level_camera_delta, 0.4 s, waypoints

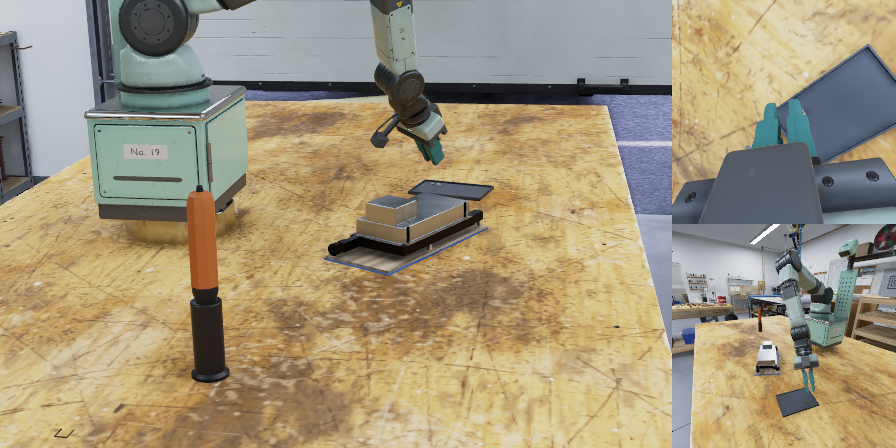R 184 503 2057, 33 78 53, 65 22 -73, 11. Camera 570, -1 30 95, 100 2 0

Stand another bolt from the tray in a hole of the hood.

R497494502505474469500
